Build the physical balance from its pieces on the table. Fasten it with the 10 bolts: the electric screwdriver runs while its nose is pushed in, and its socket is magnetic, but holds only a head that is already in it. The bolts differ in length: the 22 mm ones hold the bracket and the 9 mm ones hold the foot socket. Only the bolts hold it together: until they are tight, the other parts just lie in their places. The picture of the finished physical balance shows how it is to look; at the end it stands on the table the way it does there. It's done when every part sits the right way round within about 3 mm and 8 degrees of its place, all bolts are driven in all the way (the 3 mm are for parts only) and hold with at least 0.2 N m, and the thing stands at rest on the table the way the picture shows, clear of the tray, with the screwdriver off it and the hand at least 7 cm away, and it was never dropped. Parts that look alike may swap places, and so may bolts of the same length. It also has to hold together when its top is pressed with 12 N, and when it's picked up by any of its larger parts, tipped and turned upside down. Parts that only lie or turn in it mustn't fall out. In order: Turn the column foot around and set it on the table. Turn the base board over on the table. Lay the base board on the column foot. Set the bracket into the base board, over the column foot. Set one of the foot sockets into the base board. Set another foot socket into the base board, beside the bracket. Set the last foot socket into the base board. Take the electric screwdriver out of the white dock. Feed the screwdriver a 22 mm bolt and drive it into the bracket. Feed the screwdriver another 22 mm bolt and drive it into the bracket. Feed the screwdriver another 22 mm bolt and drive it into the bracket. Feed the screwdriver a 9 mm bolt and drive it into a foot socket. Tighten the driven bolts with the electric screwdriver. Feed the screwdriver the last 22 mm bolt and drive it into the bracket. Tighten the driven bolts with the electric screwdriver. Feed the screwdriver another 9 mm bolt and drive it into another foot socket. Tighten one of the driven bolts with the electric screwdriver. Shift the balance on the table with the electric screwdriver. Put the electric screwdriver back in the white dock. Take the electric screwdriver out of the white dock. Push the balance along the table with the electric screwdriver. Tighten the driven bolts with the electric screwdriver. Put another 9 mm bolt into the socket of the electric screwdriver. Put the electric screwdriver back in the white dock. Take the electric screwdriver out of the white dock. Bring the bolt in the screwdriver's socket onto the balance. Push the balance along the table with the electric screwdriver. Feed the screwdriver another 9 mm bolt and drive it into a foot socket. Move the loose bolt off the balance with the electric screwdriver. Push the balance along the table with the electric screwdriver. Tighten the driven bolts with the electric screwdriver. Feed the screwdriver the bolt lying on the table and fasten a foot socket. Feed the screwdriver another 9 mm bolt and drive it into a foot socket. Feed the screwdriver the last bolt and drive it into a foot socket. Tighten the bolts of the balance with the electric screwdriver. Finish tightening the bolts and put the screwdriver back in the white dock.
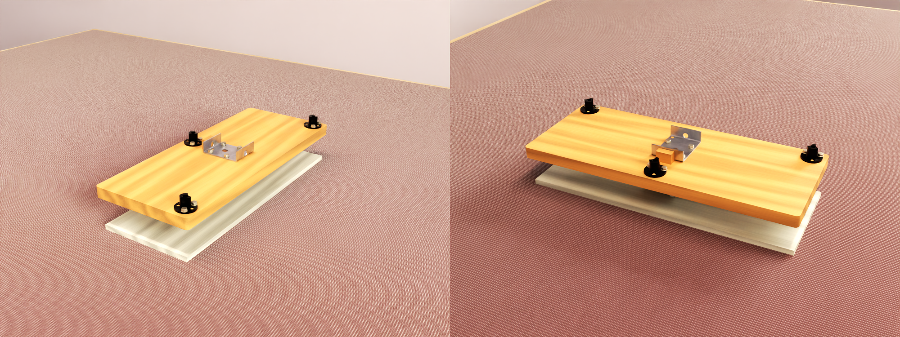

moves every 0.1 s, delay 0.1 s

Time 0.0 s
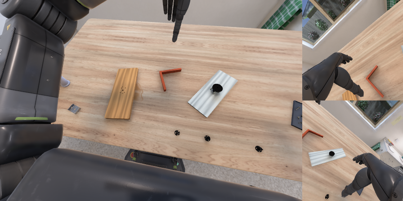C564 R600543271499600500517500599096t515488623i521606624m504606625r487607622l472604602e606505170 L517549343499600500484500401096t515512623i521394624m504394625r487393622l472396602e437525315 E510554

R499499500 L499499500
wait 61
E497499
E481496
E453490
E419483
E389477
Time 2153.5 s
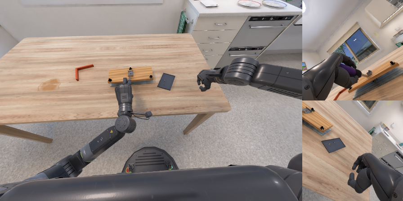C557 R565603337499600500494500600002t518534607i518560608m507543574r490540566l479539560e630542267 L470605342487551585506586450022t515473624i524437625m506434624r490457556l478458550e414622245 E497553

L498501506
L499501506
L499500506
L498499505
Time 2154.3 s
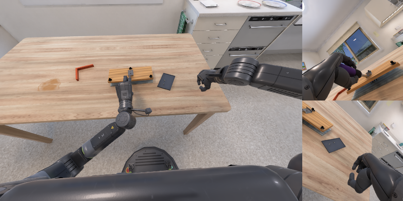C557 R565603337499600500494500600002t518534607i518560608m507543574r490540566l479539560e630542267 L469606346487551585506586449022t515473624i524437625m506435624r490457556l478458550e414622247 E497553

L498499507
L498499507
L497499507
L497499507
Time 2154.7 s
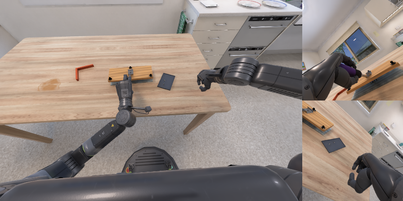C557 R565603337499600500494500600002t518534607i518560608m507543574r490540566l479539560e630542267 L469606349487551585506586449022t515473624i524437625m506435624r490457556l478458550e415622248 E497553

L497499507
L497500507
L498500507
L498499506
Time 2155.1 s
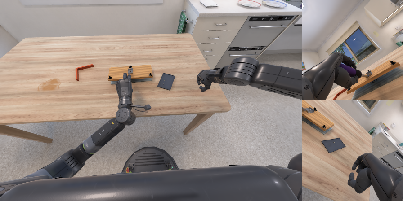C557 R565603337499600500494500600002t518534607i518560608m507543574r490540566l479539560e630542267 L469606351487551585506586449022t515473624i524438625m506435624r490457556l478458550e415622250 E497553

L498499506
L498499507
L498499507
L498499507m500509497
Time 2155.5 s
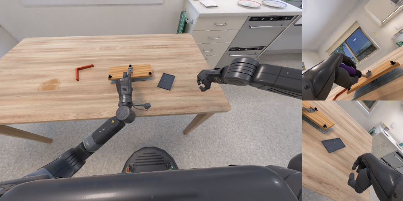C557 R565603337499600500494500600002t518534607i518560608m507543574r490540566l479539560e630542267 L468606353487551585506586449022t515474624i524438625m506435624r490457556l478458550e415621251 E497553

L498500506
L498500506e497497506
L497499506m500509496
L497498506
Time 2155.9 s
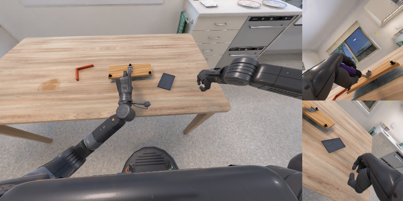C557 R565603337499600500494500600002t518534607i518560608m507543574r490540566l479539560e630542267 L468606355487551585506586450022t515474624i524438625m506435624r490457556l478458550e415621253 E497553

L498499506
L498499506
L498499506
L498499506
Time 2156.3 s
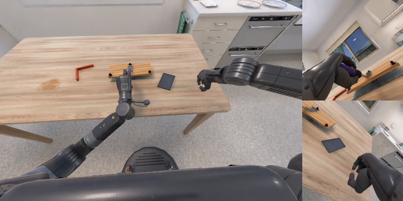C557 R565603337499600500494500600002t518534607i518560608m507543574r490540566l479539560e630542267 L468606358487551585506586449022t515474624i524438625m506435624r490457556l478458550e415620255 E497553

L498499506
L498499507
L498499507
L498499507
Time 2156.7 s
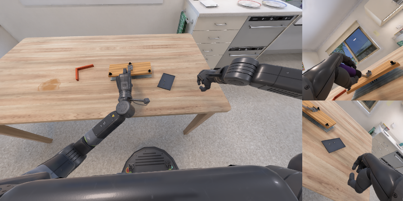C557 R565603337499600500494500600002t518534607i518560608m507543574r490540566l479539560e630542267 L467606360487551585506586449022t515474624i524438625m506435624r490457556l478458550e415620256 E497553

L498499507i499506498
L498499507
L498499507
L498500507
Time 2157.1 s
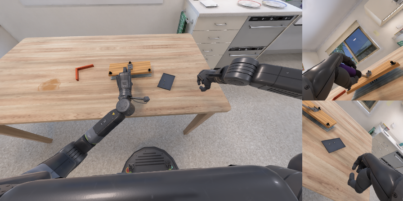C557 R565603337499600500494500600002t518534607i518560608m507543574r490540566l479539560e630542267 L467606363487551585506586449022t515474624i524438625m506435624r490457556l478458550e416619258 E497553

L498500506
L498499506
L498499506
L498500507m500508497
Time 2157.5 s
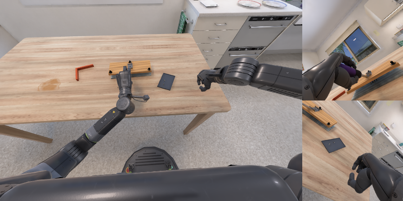C557 R565603337499600500494500600002t518534607i518560608m507543574r490540566l479539560e630542267 L467606365487551585506586449022t515474624i524438625m506435624r490457556l478458550e416619259 E497553

L498500506
L498500506
L498499506
L498499507
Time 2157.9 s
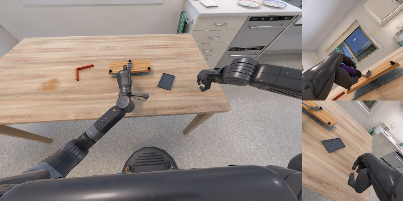C557 R565603337499600500494500600002t518534607i518560608m507543574r490540566l479539560e630542267 L466606367487551585506586450022t515474624i524438625m505435624r490457556l478458550e417619260 E497553

L498499507t502476492
L498499507
L498499507
L498499506
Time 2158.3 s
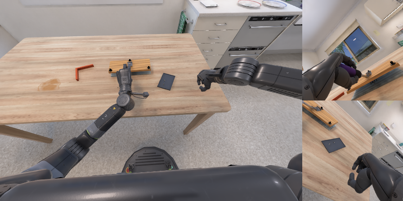C557 R565603337499600500494500600002t518534607i518560608m507543574r490540566l479539560e630542267 L466606369487551585506586449022t515474624i524438625m505435624r490457556l478458550e417618261 E497553

L498499506
L499499505
L499499505
hold
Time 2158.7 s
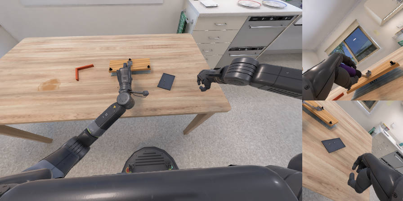C557 R565603337499600500494500600002t518534607i518560608m507543574r490540566l479539560e630542267 L466606372487551585506586449022t515474624i524438625m505435624r490457556l478458550e418618263 E497553

hold
hold
hold
hold
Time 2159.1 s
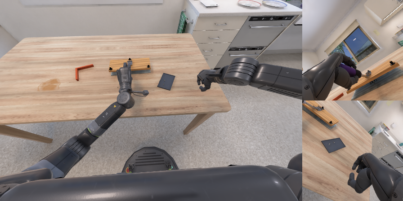C557 R565603337499600500494500600002t518534607i518560608m507543574r490540566l479539560e630542267 L466606372487551585506586450022t515473624i524438625m505434624r490457556l478458550e418618263 E497553

L499498499
hold
hold
hold
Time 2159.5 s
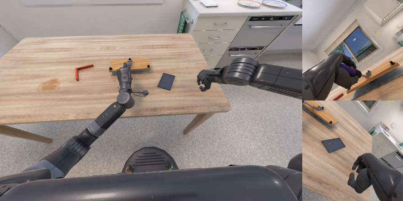C557 R565603337499600500494500600002t518534607i518560608m507543574r490540566l479539560e630542266 L466606372487551585506586450022t515473624i524438625m505434624r490457556l478458550e418618263 E497553

hold
hold
hold
hold
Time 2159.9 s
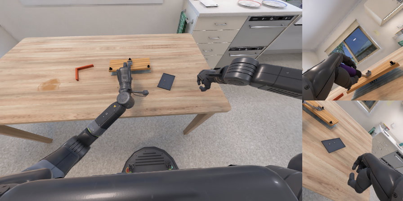C557 R565603337499600500494500600002t518534607i518560608m507543574r490540566l479539560e630542266 L466606372487551585506586450022t515473624i524438625m505434624r490457556l478458550e418618263 E497553

hold
hold
hold
hold
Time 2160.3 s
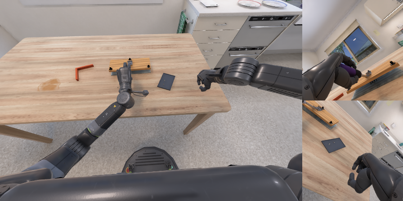C557 R565603337499600500494500600002t518534607i518560608m507543574r490540566l479539560e630542266 L466606372487551585506586450022t515473624i524438625m505434624r490457556l478458550e418618263 E497553

hold
hold
Lt501476492
hold
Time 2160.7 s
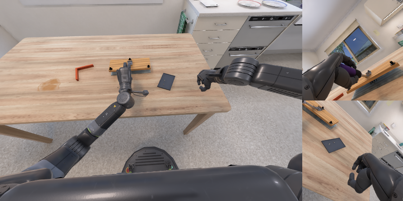C557 R565603337499600500494500600002t518534607i518560608m507543574r490540566l479539560e630542266 L466606372487551585506586450022t515473624i524438625m505434624r490457556l478458550e418618263 E497553

hold
hold
hold
hold
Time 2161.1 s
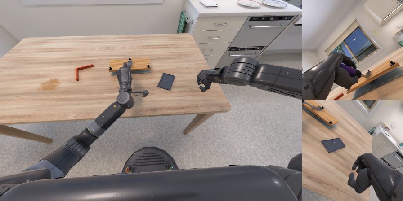C557 R565603337499600500494500600002t518534607i518560608m507543574r490540566l479539560e630542266 L466606372487551585506586450022t515473624i524438625m505434624r490457556l478458550e418618263 E497553

hold
hold
hold
hold
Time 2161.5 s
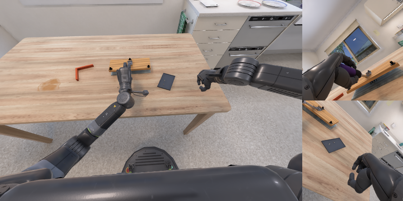C557 R565603337499600500494500600002t518534607i518560608m507543574r490540566l479539560e630542266 L466606372487551585506586450022t515473624i524438625m505434624r490457556l478458550e418618263 E497553

hold
hold
hold
hold
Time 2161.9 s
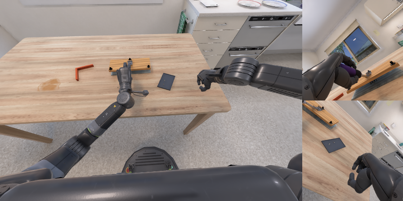C557 R565603337499600500494500600002t518534607i518560608m507543574r490540566l479539560e630542266 L466606372487551585506586450022t515473624i524438625m505434624r490457556l478458550e418618263 E497553

hold
hold
hold
hold
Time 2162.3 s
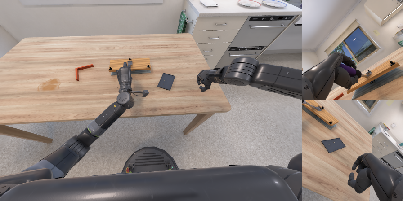C557 R565603337499600500494500600002t518534607i518560608m507543574r490540566l479539560e630542266 L466606372487551585506586450022t515473624i524438625m505434624r490457556l478458550e418618263 E497553

hold
hold
hold
hold
